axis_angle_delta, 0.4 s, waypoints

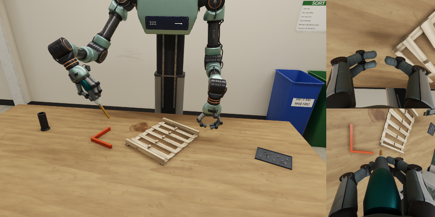R 488 -281 252, 0 49 -87, 13 86 49, 21, tips 0 -20 145, 12 20 146, -12 18 146. L 349 249 57, -8 -7 -99, 12 -99 6, 16, tips 0 17 130, 12 -16 131, -12 -16 130. Base. Camera 1302 137 605, -90 -12 -43, -13 99 1

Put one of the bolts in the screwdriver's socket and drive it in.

right position: 3.6 15.9 -0.5; rotation: 0.82 -0.34 0.46 14.8; gripper: 0.6; thumb: 0.0 2.1 -1.0; index: 0.0 -1.7 -0.6; middle: 0.0 -1.6 -0.6
left position: 0.0 0.0 0.0; rotation: -0.99 0.06 0.09 0.1; gripper: 1.6; thumb: 0.0 0.0 0.0; index: 0.0 0.0 0.0; middle: 0.0 0.0 0.0
